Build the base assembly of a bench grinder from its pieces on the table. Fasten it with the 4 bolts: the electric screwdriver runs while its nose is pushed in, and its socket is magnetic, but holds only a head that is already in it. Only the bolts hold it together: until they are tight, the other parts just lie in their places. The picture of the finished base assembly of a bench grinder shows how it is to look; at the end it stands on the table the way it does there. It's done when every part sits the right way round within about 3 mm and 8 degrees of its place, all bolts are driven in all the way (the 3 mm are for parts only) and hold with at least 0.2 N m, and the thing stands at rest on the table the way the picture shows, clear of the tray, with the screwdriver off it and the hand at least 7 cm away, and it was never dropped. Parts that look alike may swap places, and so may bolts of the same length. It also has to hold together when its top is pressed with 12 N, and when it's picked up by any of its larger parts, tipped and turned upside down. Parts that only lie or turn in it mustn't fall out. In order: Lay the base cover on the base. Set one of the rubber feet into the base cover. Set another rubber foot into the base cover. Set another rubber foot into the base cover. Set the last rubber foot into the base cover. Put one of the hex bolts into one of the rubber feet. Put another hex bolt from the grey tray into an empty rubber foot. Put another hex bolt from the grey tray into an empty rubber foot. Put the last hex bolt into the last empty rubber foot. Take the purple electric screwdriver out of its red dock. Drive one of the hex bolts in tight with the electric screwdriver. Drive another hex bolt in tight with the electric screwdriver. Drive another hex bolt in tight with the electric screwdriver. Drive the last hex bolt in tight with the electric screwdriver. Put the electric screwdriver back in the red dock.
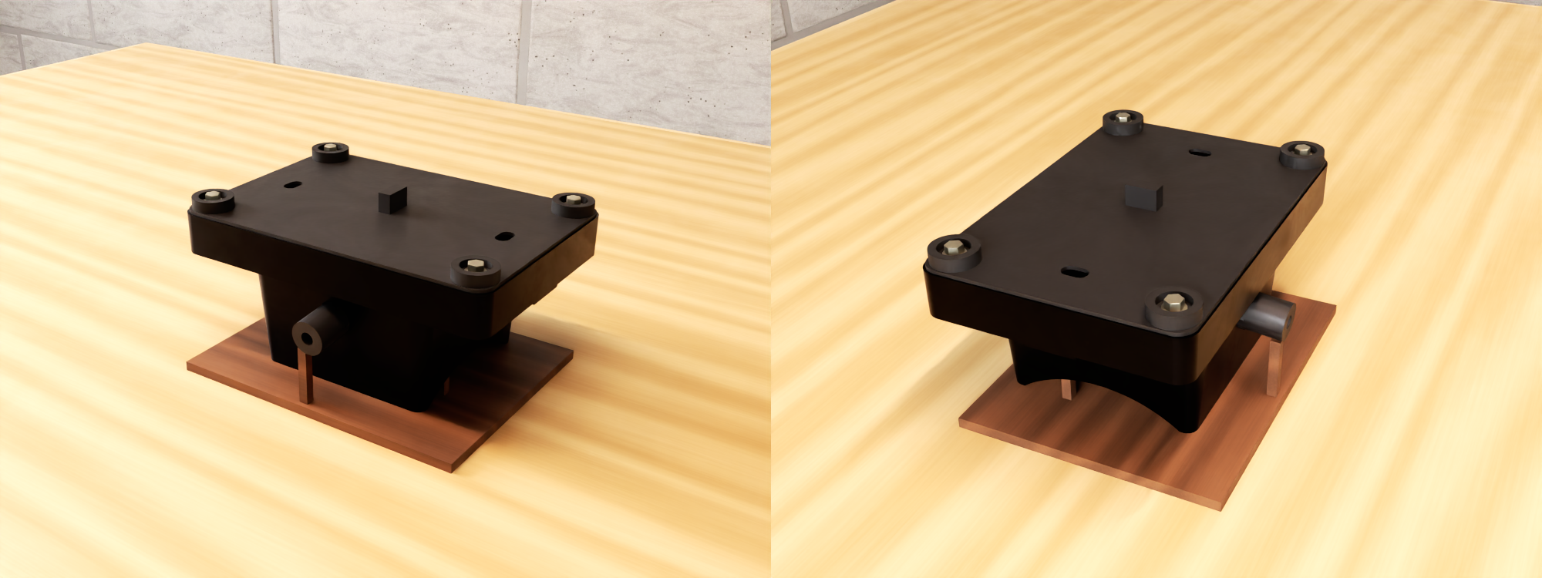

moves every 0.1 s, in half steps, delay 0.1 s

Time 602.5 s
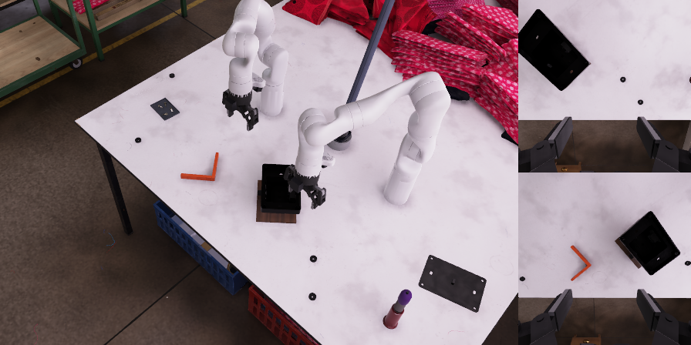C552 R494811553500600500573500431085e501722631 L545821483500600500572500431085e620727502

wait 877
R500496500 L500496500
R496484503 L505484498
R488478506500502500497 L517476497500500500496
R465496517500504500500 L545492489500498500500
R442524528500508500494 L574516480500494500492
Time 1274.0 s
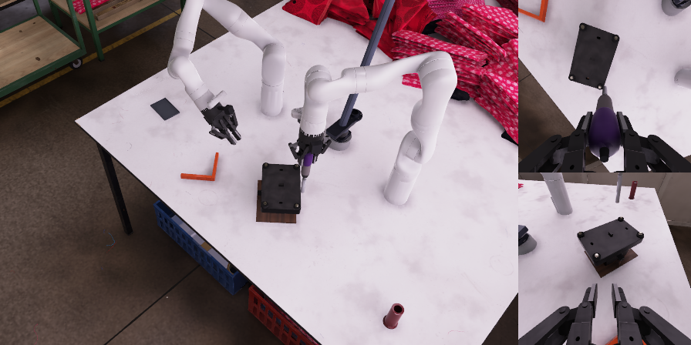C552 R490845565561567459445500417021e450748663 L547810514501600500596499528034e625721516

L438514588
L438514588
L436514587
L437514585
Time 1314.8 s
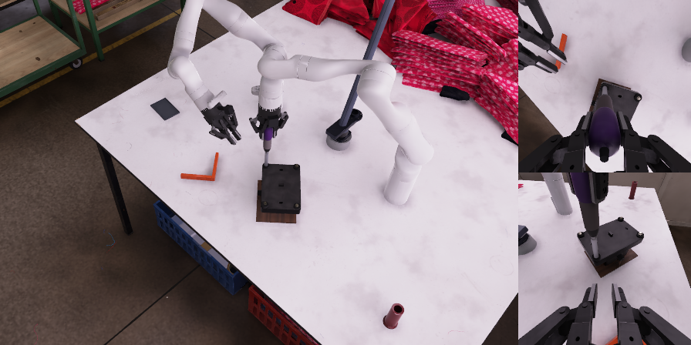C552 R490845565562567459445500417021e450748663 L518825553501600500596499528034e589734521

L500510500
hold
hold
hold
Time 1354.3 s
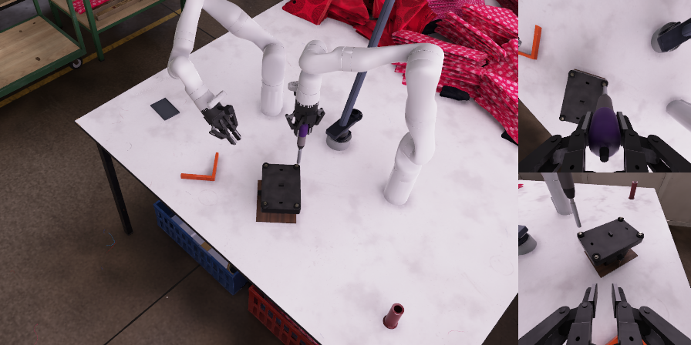C552 R490845565562567459445500417021e450748663 L547818551501600500596499527034e619721524

L496514505
L496514505
L497512505
L499510502
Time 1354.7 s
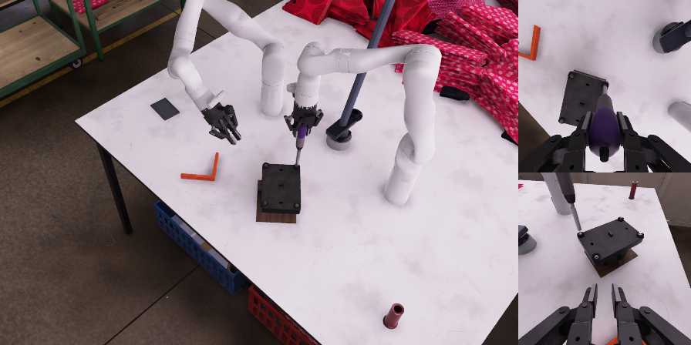C552 R490845565562567459445500417021e450748663 L546820552501600500596499527034e617721523

L500510500
L500506500
L500506500500492500500
L499504502499478502500
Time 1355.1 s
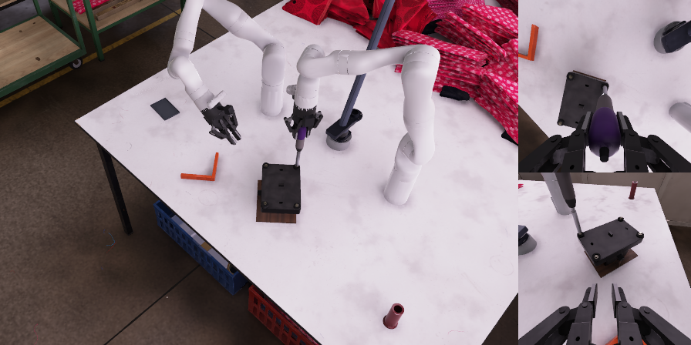C552 R490845565562567459445500417021e450748663 L547823552501600500596499528034e617722523

L501502503499466502500
L502500505499462502500
L502498505500460500500
L501498503502460501500
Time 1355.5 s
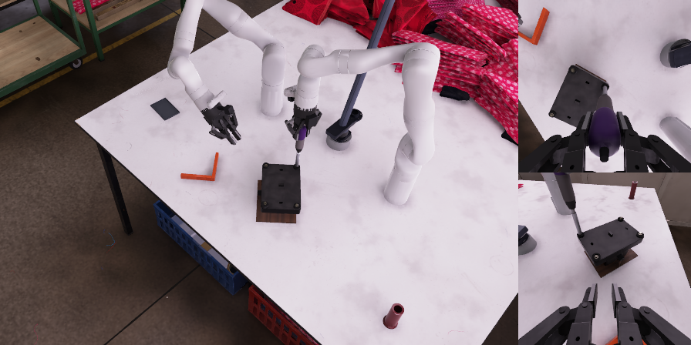C552 R490845565562567459445500417021e450748663 L547823553500600499587500550034e617721525

L501498503502460501500
L501498503502462501500
L501498503503462499500
L502498501503460499500
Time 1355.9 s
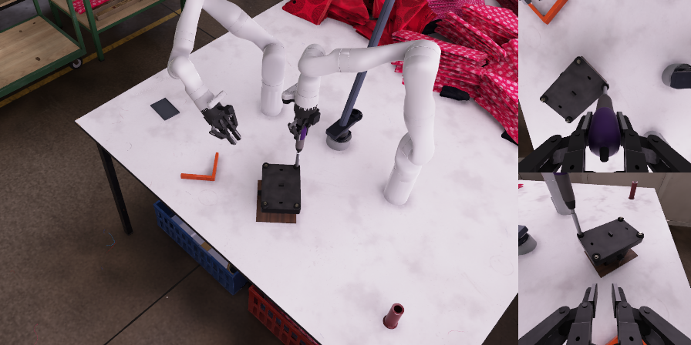C552 R490845565562567459445500417021e450748663 L547823553500600499569501573034e618721527

L501498503503460499500
L501498503503462499500
L501498503503462499500
L501498503503460499500
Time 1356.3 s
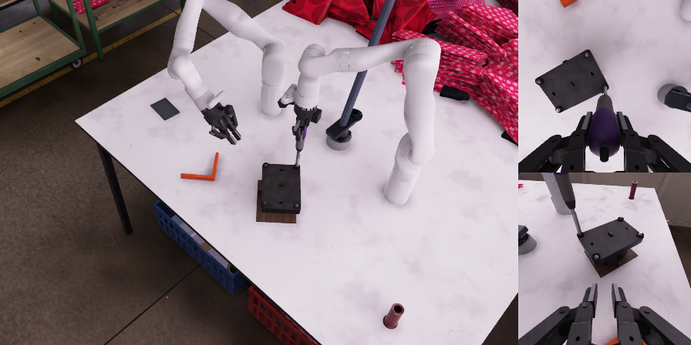C552 R490845565562567459445500417021e450748663 L547823553500600499545500589034e618720529

L501498503503472499500
L499498497503502499500
L499498497503528499500
L498500495503540499500
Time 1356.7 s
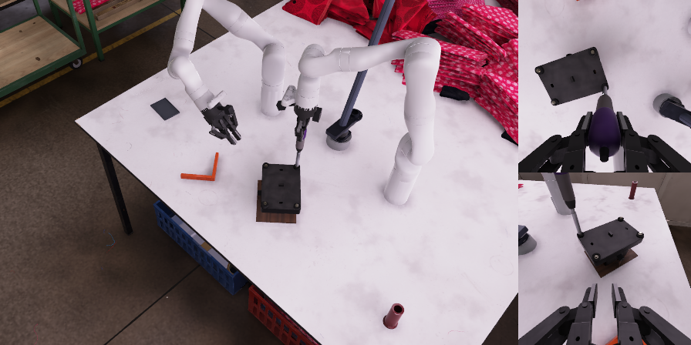C552 R490845565562567459445500417021e450748663 L547823552500600499536500593034e619720530

L498500495503540499500
L497500492501540498500e494504481
L498500495500540500500
L497500501500538500500
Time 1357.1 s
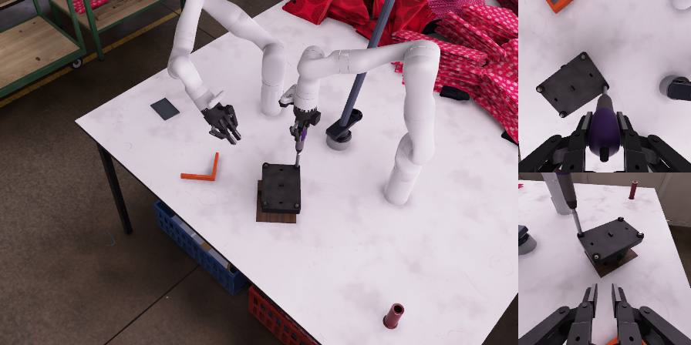C552 R490845565562567459445500417021e450748663 L546823551501600500562499579034e618721527

L499500506500532500500
L505500504500518500500
hold
L503500499
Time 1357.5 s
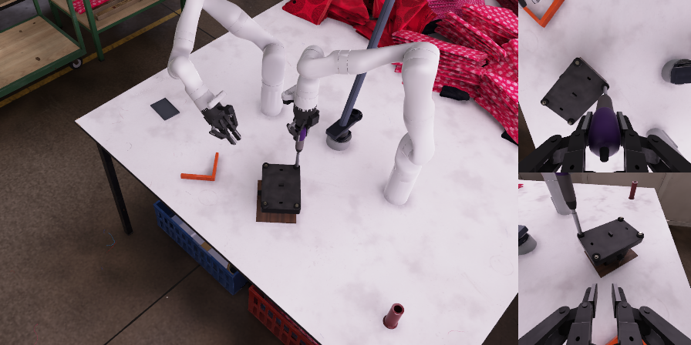C552 R490845565562567459445500417021e450748663 L547823552501600500575500566034e617721526

L498500499
hold
hold
L500500500
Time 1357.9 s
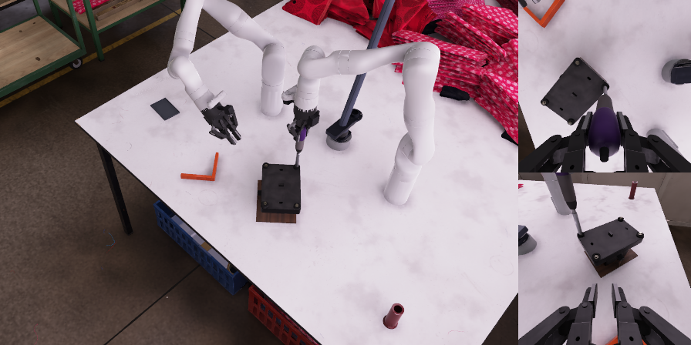C552 R490845565562567459445500417021e450748663 L547823552501600500575500566034e617721526

hold
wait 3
L500500500500502500500
hold
L500500500500500500500
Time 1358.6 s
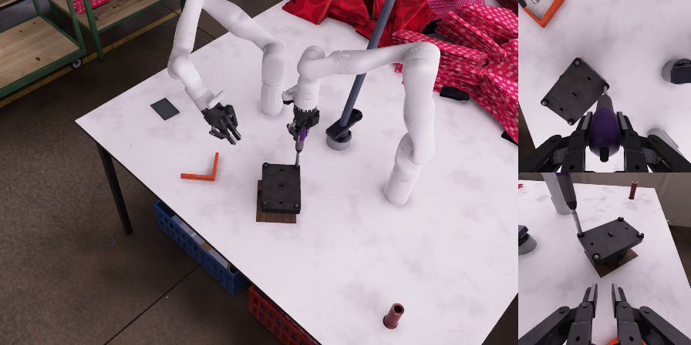C552 R490845565562567459445500417021e450748663 L547823552501600500576499565034e617721525

hold
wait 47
L500502500500506500500
L500504500500520500500
L500508500500534500500
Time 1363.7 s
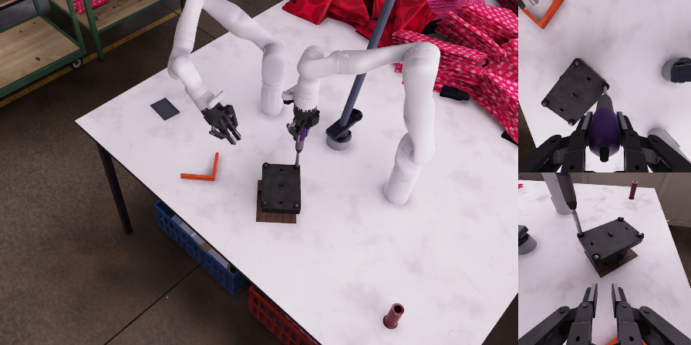C552 R490845565562567459445500417021e450748663 L547823552501600500577500563034e617721525

L500510500500540500500
L500510500500540500500
L500508500500540500500
L499508497502534501500
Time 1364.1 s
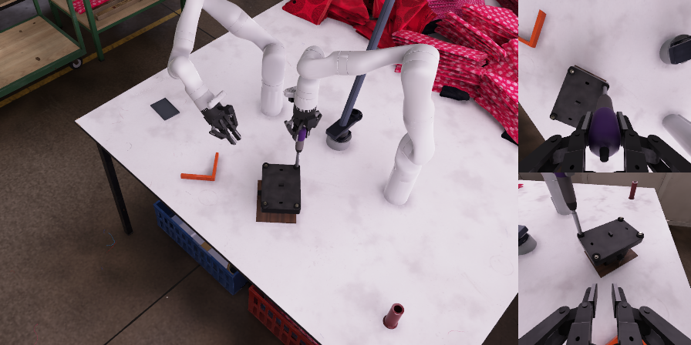C552 R490845565562567459445500417021e450748663 L546824552501600499592500540034e616721524

L498508499502520501500
hold
L500508500
L500508500500500500500
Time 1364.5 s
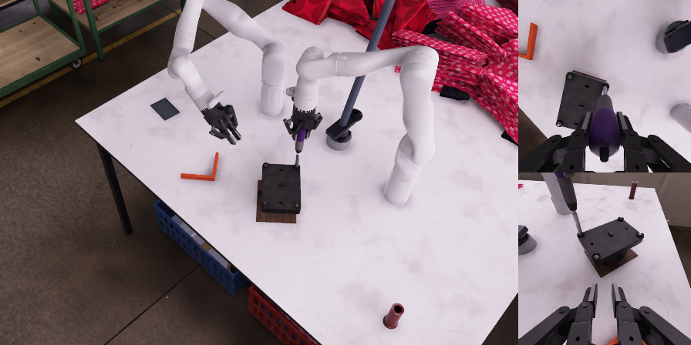C552 R490845565562567459445500417021e450748663 L546824552501600500596499528034e616722522

hold
L500508500
hold
hold
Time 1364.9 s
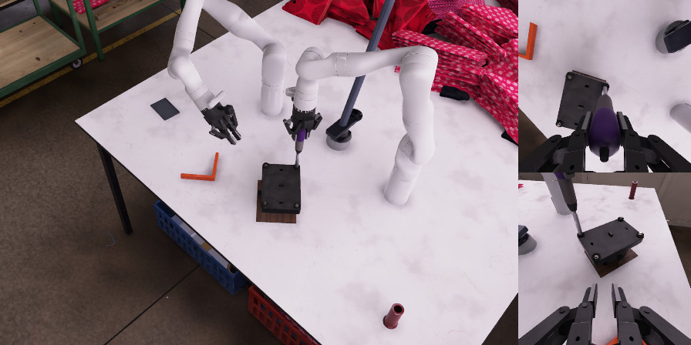C552 R490845565562567459445500417021e450748663 L546825552501600500596499528034e615722522

hold
L500508500
hold
hold
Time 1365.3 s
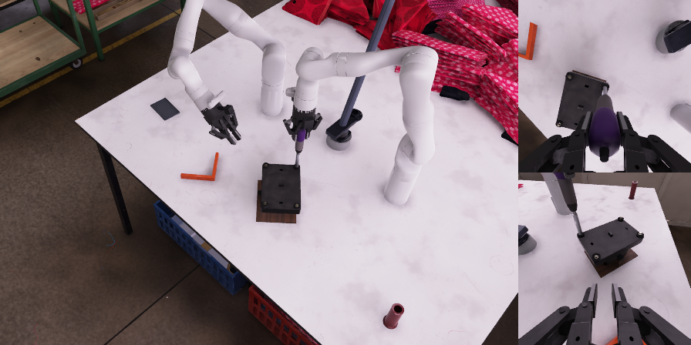C552 R490845565562567459445500417021e450748663 L546825552501600500596499528034e615722522

L501508498
hold
hold
L502508501
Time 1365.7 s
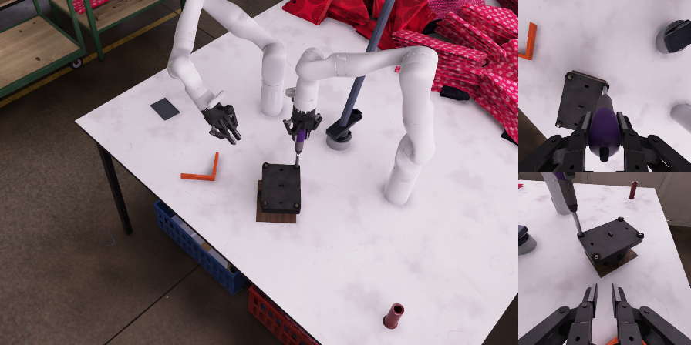C552 R490845565562567459445500417021e450748663 L546825552501600500596499528034e615722522

hold
hold
L500508500
hold
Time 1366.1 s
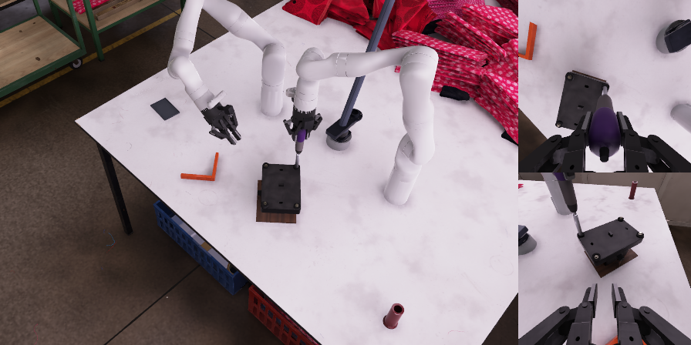C552 R490845565562567459445500417021e450748663 L546825552501600500596499528034e615722522

hold
hold
hold
L501508498
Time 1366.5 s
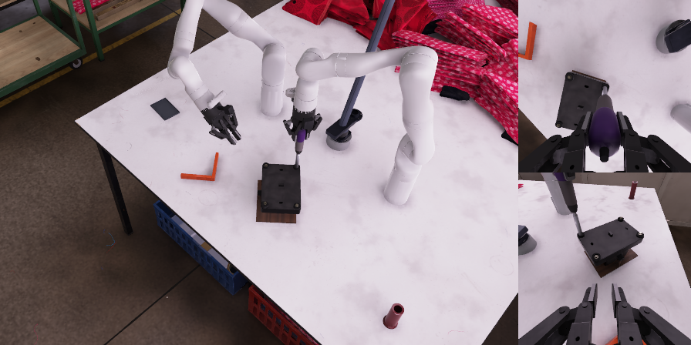C552 R490845565562567459445500417021e450748663 L546826552501600500596499528034e615722522

hold
L501508498
L500508500
hold
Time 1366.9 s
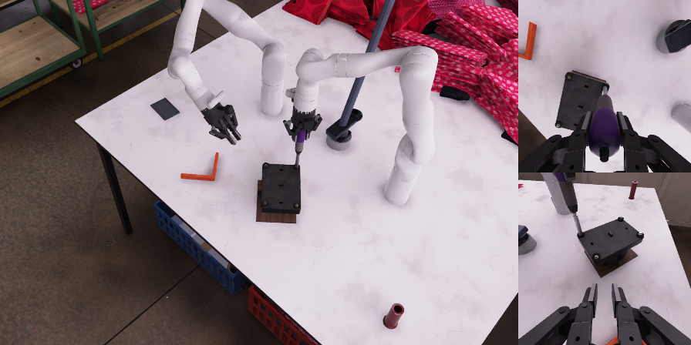C552 R490845565562567459445500417021e450748663 L546826552501600500596499528034e615722522

L500508500
hold
hold
hold
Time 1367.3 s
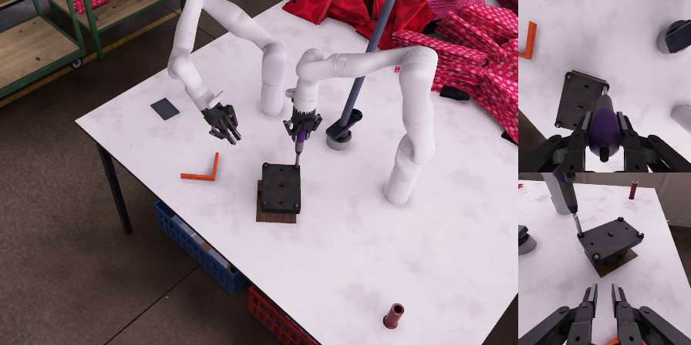C552 R490845565562567459445500417021e450748663 L546826552501600500596499528034e615722522

hold
hold
hold
hold
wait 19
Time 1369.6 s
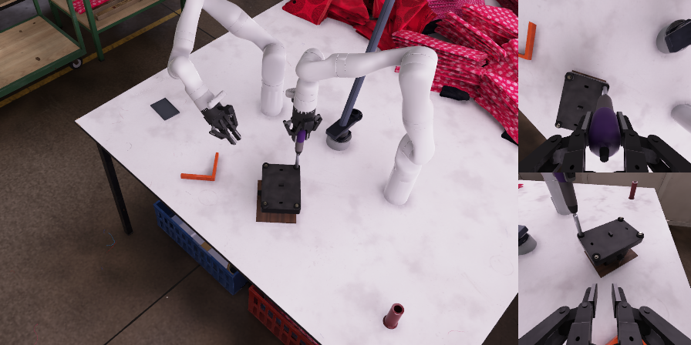C552 R490845565562567459445500417021e450748663 L546826552501600500596499528034e615722522

hold
hold
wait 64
L503498499
L503484499
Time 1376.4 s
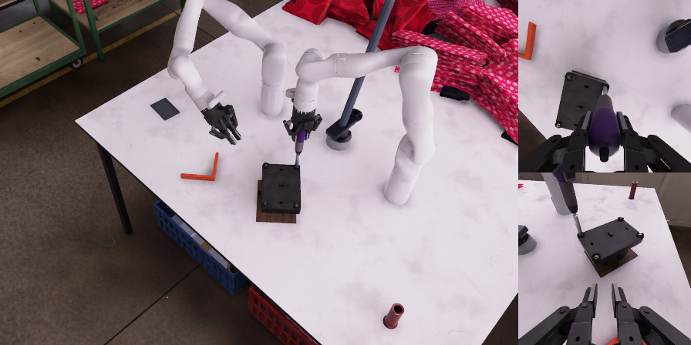C552 R490845565562567459445500417021e450748663 L546826552501600500596499528034e615722522

L499470497
L496456494
L484456479
L469468454
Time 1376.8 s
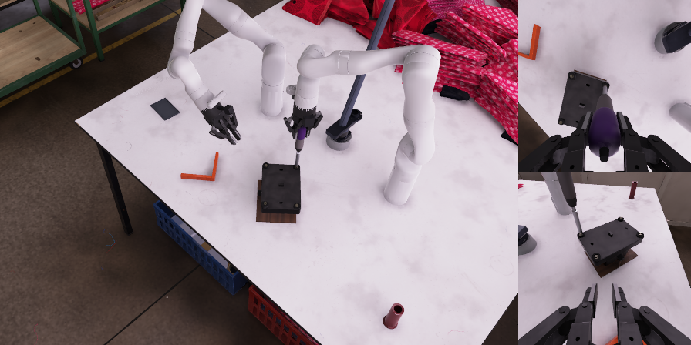C552 R490845565562567459445500417021e450748663 L546821552501600500596499528034e617721523

L454478431
L446480418
L443484415
L443490412
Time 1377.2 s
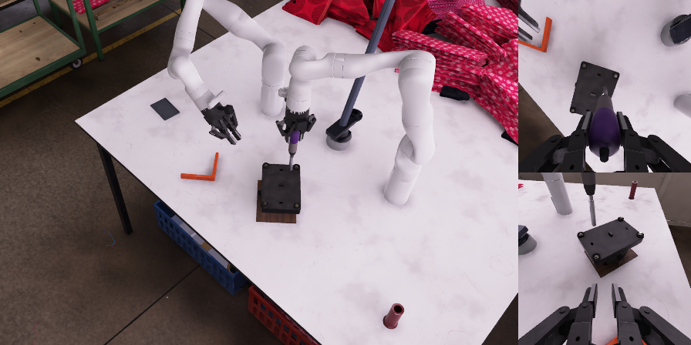C552 R490845565561567459445500417021e450748663 L538815539501600500596499528034e613724518

L443498410
L445502411
L447508417
L450510425
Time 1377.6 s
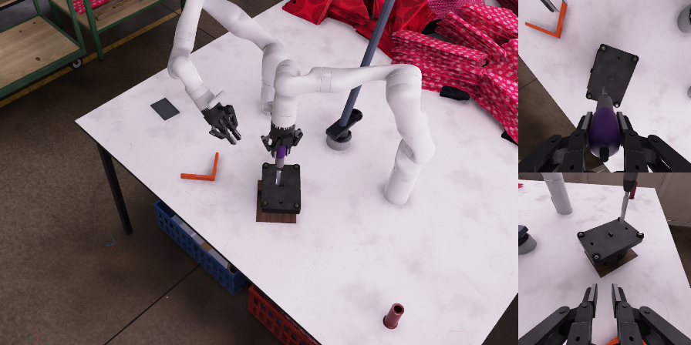C552 R490845565561567459445500417021e450748663 L526814521501600500596499528034e604729510

L461512443
L475512464
L486508482e494510486
hold
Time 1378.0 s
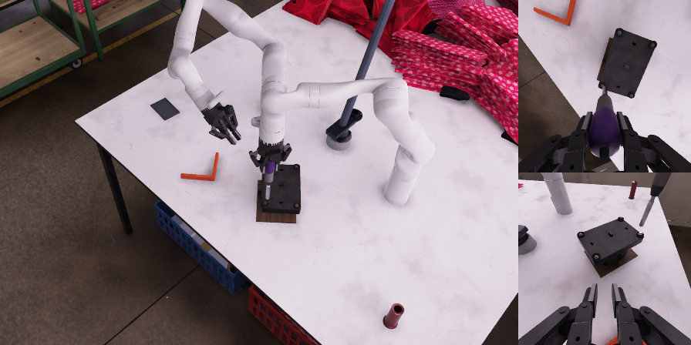C552 R490845565561567459445500417021e450748663 L518817509501600500596499528034e596735504

hold
L502498501
hold
L500498500
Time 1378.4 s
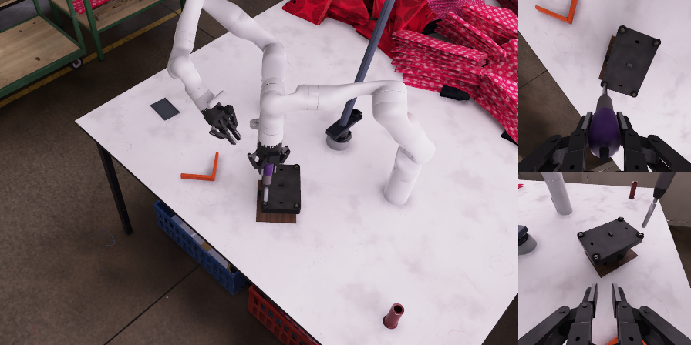C552 R490845565562567459445500417021e450748663 L517817508501600500596499528034e596736503

hold
hold
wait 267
L499506502
L498512504
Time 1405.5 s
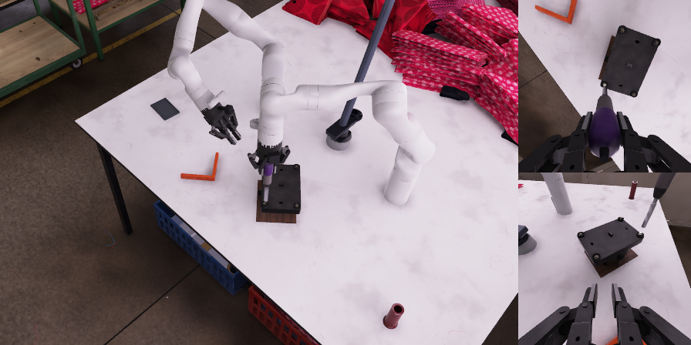C552 R490845565562567459445500417021e450748663 L517817508501600500596499528034e596736503

L497516505
L497514505
L498512504
L499510502
